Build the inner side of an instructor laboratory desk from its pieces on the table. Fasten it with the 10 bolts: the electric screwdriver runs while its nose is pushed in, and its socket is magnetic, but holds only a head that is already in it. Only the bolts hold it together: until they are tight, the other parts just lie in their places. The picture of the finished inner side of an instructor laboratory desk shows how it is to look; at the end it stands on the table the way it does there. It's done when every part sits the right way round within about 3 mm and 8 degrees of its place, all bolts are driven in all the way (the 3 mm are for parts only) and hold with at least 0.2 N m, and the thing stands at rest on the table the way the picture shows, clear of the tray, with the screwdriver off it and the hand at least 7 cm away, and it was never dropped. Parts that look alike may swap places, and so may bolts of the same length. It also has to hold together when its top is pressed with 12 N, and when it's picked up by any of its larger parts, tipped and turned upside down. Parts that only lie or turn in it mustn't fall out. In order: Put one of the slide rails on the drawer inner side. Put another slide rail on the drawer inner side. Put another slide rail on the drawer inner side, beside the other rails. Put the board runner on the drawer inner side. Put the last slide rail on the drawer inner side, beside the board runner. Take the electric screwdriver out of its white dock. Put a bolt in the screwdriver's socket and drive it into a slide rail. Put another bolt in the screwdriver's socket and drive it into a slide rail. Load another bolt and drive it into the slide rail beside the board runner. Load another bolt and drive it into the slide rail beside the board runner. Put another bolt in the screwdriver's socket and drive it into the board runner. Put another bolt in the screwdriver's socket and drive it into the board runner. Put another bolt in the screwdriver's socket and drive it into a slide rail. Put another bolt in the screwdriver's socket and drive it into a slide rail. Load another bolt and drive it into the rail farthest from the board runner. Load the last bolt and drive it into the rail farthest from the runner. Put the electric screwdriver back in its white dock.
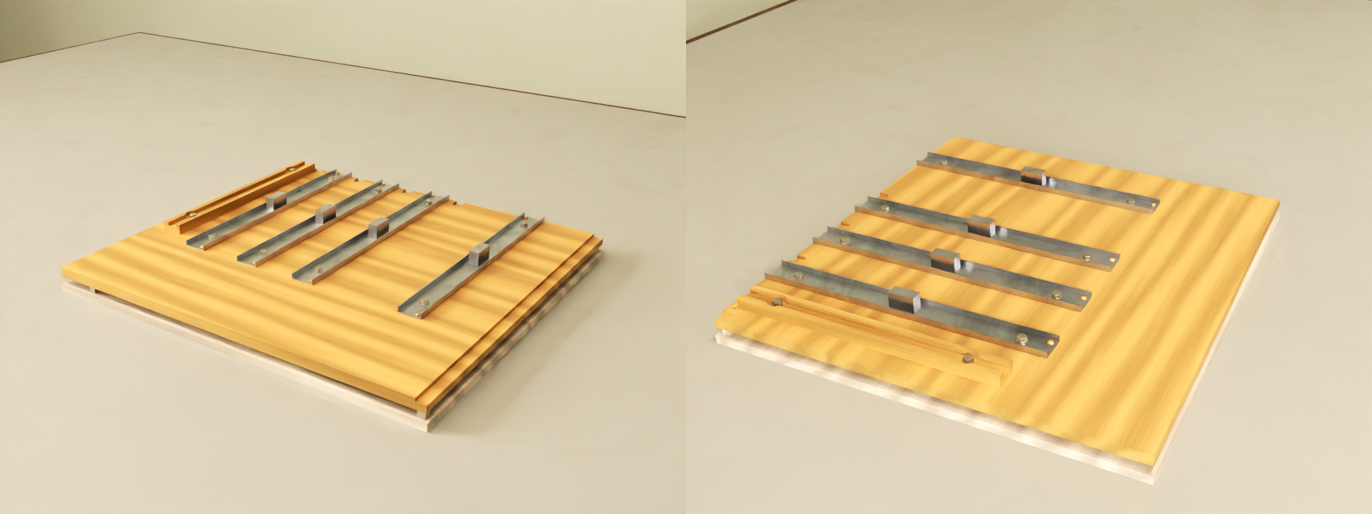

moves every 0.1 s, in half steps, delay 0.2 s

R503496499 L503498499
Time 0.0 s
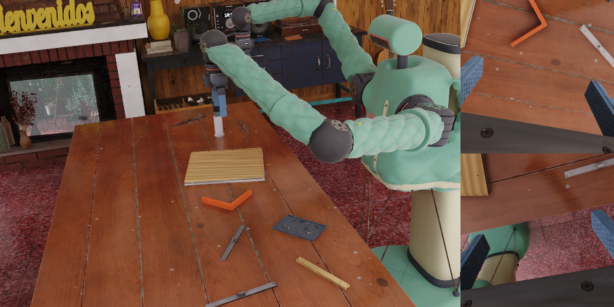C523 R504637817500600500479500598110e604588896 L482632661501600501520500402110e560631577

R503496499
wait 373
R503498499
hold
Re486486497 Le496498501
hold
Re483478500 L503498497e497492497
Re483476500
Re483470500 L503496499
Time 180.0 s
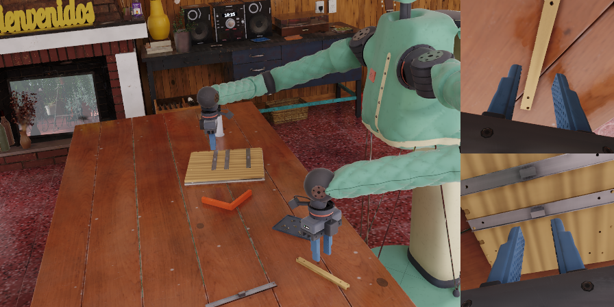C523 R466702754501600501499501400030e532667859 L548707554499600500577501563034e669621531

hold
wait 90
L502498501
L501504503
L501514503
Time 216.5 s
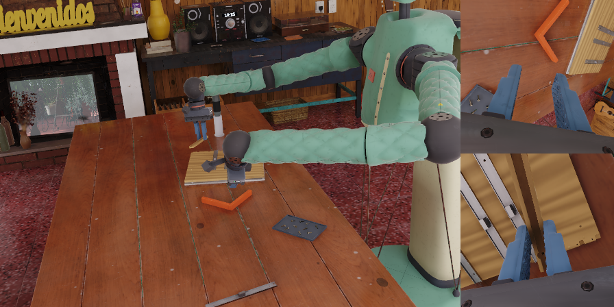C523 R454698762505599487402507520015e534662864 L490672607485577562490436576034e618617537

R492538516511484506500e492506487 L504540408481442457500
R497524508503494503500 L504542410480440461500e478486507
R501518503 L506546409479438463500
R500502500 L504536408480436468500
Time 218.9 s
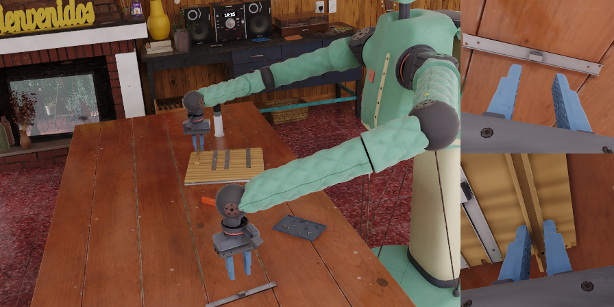C523 R450711767500600501400500501015e532662863 L492704536501600499408501460034e613608539

hold
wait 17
R500498500
R496500499
R491506497
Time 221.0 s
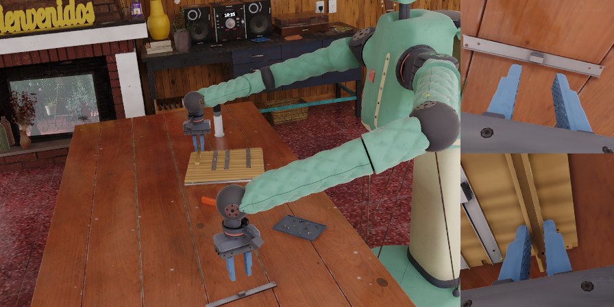C523 R450711767500600501400500501015e533662863 L493705536501600499408501460034e613609539

R485510495
R484512492
R484510492
R487508495
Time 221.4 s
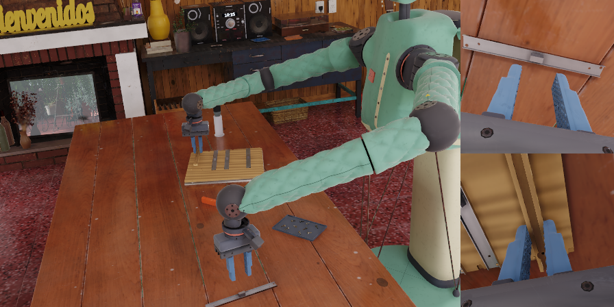C523 R448712766500600501400500501015e531663861 L493705536501600499408501460034e613609539

R494502500
R497500501
hold
hold
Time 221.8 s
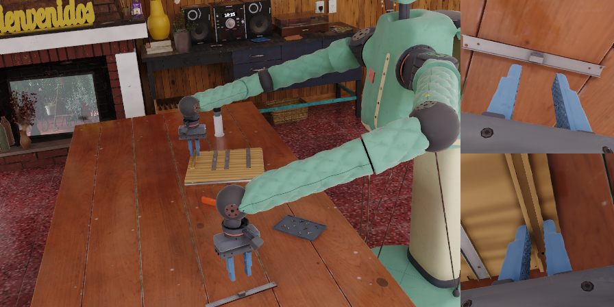C523 R445714765500600501400500501015e530664858 L493705536501600499408501460034e613609539

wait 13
R502500501
R502502501
R501502503
R501502503
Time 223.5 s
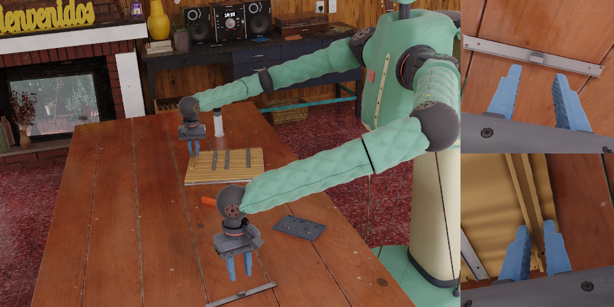C523 R445715765500600501400500501015e530664858 L493705536501600499408501460034e613609539

hold
R502502501
R501502503
R501502503
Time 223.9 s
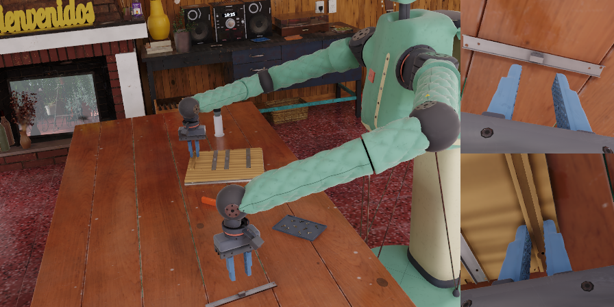C523 R445716765500600501400500501015e530664858 L493705536501600499408501460034e613609539

R502502501
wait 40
R502500501
hold
hold
R502498501
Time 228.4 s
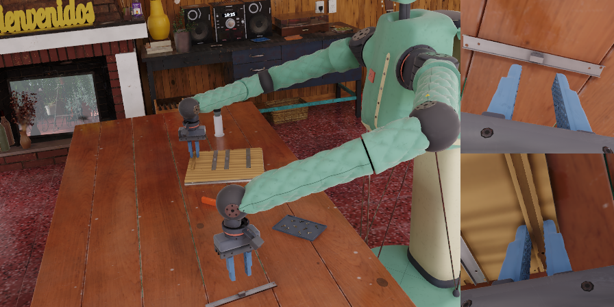C523 R444716765500600501400500501015e530664858 L493705536501600499408501460034e613609539

R502498501498500499515
R502498501498500499513
hold
hold
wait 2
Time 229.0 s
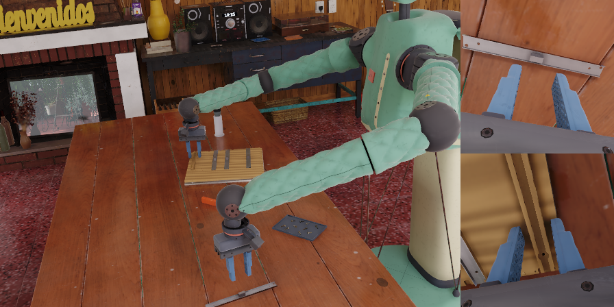C523 R445716764500600501400500501028e530664858 L493705536501600499408501460034e613609539

R501496503
R501488503
R501476503
R501460503
R501452503
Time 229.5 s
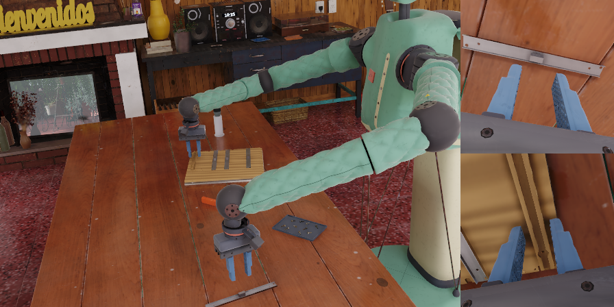C523 R445715765500600501400500501028e530664858 L493705536501600499408501460034e614609539

R501452503
R502458501
R502472501
R501484503
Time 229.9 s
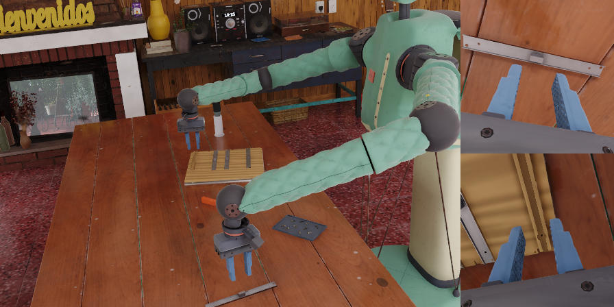C523 R444705765500600501400500501028e529661859 L493705536501600499408501460034e613609539

R501492503
hold
hold
hold
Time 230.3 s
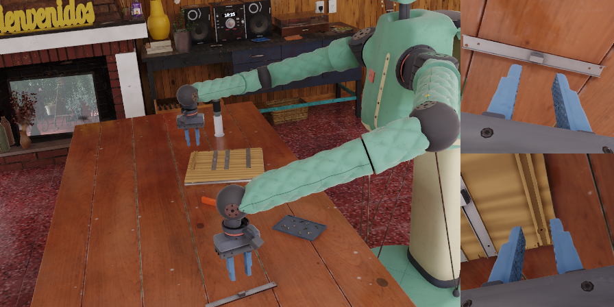C523 R444703765500600501400500501028e529660859 L493705536501600499408501460034e613609539

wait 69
L501498503
L501506503
L503518503
L503532503
L501540504502500501500
L501538504
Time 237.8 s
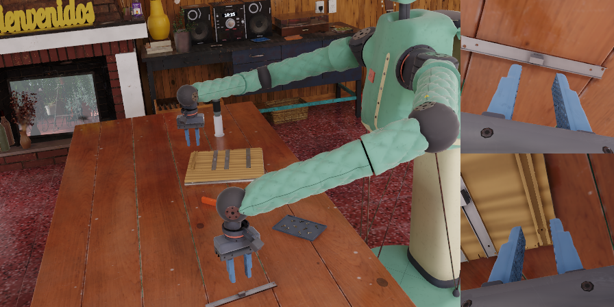C523 R444703765500600501400500501028e529660859 L493707536501600499408501460034e613610539

L501530503
L501520503
L501512503
L501506503
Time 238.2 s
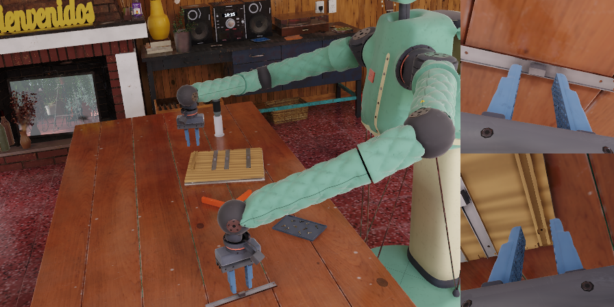C523 R444703765500600501400500501028e529660859 L492716536501600500408501460034e611614539

L501504503
L501504503
hold
L504498501
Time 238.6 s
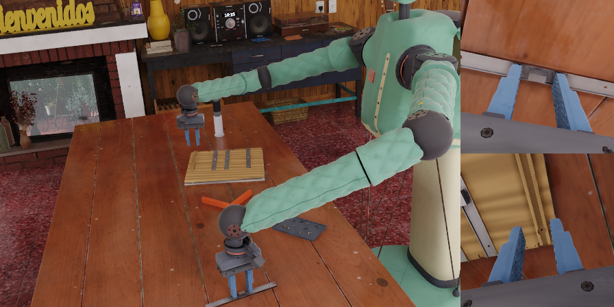C523 R444703765500600501400500501028e529660859 L492719536501600500408501460034e610615540

L504498501500500500476
hold
hold
hold
